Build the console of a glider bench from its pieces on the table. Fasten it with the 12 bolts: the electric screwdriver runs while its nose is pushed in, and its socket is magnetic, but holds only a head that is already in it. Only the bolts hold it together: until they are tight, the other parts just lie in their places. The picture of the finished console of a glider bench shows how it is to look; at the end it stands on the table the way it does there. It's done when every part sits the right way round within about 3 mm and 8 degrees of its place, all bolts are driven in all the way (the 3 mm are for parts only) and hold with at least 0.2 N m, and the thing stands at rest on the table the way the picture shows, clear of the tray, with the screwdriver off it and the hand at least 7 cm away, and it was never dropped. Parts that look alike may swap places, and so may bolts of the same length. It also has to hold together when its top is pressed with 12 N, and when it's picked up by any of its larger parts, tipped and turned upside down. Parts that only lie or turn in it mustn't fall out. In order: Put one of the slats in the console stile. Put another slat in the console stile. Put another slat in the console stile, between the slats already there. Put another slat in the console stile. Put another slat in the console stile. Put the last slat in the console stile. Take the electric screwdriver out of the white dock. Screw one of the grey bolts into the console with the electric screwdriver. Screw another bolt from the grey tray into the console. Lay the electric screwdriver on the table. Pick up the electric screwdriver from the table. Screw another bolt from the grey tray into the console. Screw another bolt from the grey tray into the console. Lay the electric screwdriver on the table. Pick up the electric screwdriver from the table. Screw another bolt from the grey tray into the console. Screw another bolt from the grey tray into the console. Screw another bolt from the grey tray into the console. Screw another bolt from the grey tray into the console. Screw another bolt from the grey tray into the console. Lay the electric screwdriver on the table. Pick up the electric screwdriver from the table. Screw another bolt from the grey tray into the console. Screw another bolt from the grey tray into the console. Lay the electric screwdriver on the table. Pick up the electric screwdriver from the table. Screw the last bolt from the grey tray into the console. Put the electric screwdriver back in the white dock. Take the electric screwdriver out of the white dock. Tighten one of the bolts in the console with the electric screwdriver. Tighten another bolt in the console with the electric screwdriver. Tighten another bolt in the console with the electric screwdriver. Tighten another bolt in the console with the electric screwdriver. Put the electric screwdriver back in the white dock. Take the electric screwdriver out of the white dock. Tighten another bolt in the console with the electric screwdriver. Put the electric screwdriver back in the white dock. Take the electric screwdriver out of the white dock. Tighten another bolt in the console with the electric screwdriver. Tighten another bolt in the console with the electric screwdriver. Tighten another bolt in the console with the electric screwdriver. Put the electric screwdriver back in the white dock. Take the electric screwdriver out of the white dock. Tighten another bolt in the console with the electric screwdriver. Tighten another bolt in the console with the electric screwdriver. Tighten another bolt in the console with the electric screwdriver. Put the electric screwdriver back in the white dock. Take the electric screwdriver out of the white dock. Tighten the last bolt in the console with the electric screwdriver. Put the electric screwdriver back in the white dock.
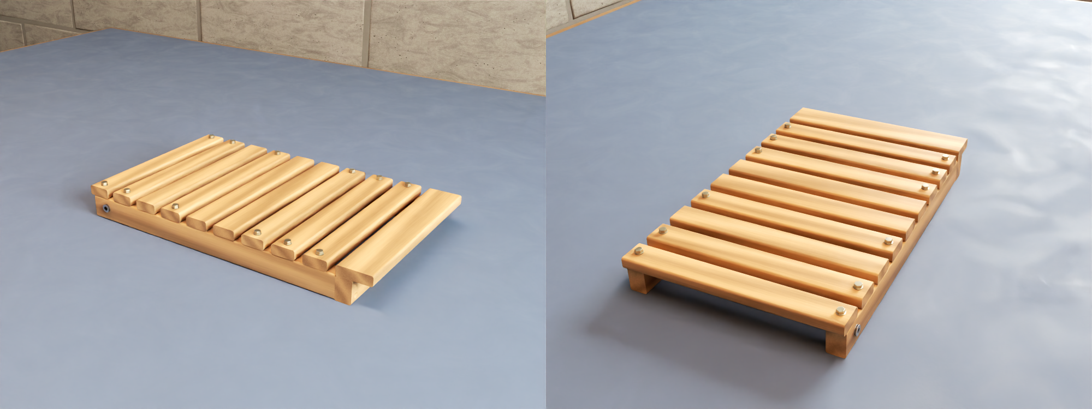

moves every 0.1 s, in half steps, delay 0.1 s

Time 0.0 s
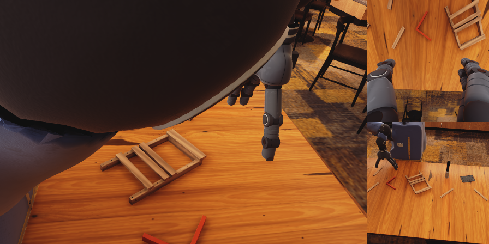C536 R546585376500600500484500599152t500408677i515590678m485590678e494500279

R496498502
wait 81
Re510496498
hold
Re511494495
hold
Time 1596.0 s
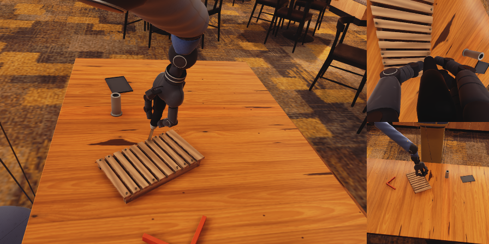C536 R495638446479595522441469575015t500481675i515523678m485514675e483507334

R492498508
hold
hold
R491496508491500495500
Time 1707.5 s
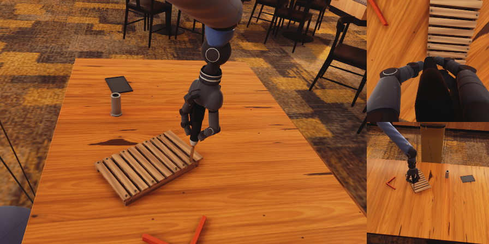C536 R526636430495600499435498576015t500481675i515523678m485515676e485502345

hold
hold
hold
hold
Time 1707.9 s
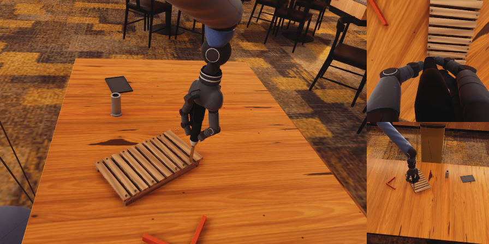C536 R526636429495600499435497576015t500481674i515523678m485515676e485502344

hold
hold
hold
hold
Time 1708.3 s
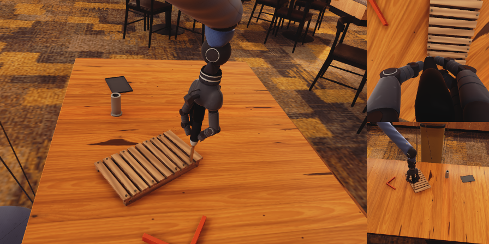C536 R526636429495600499435497576015t500481674i515523678m485515676e485502344

hold
hold
hold
hold
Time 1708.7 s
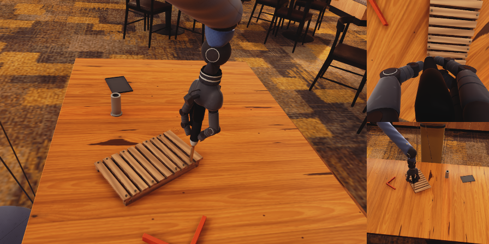C536 R526636429495600499435497576015t500481674i515523678m485515676e485502344

hold
hold
hold
Ri500480493
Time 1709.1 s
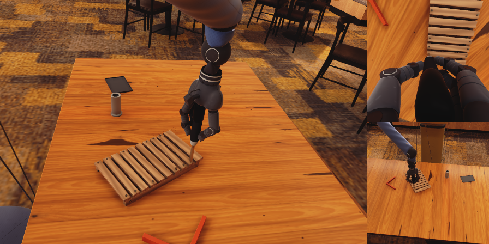C536 R526636429495600499435497576015t500481674i515523678m485515676e485502344

hold
hold
hold
hold
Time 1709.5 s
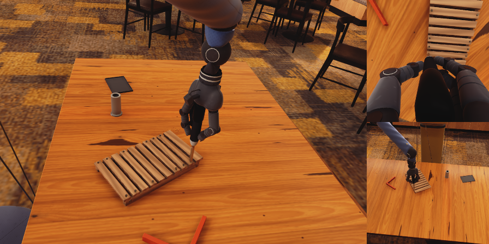C536 R526636429495600499435497576015t500481674i515523678m485515676e485502344

hold
hold
hold
hold
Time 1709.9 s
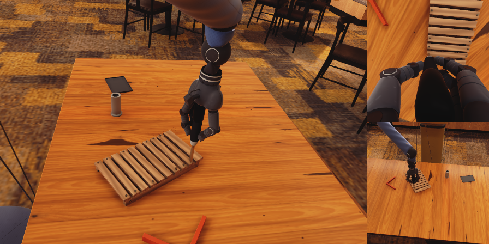C536 R526636429495600499435497576015t500481674i515523678m485515676e485502344

hold
hold
hold
hold
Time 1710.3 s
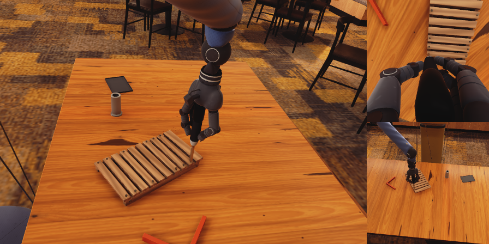C536 R526636429495600499435497576015t500481674i515523678m485515676e485502344

hold
hold
hold
hold
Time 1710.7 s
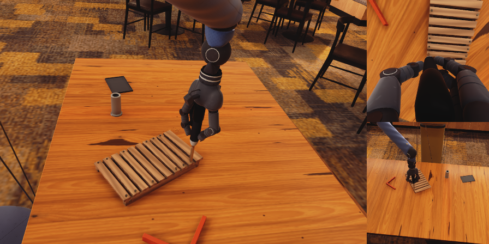C536 R526636429495600499435497576015t500481674i515523678m485515676e485502344

hold
hold
hold
hold
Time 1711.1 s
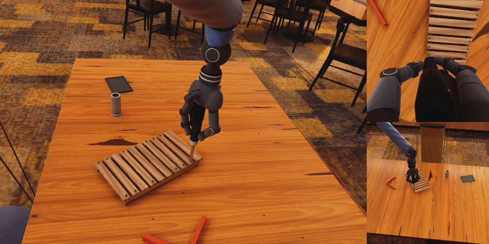C536 R526636429495600499435497576015t500481674i515523678m485515676e485502344

hold
hold
hold
hold
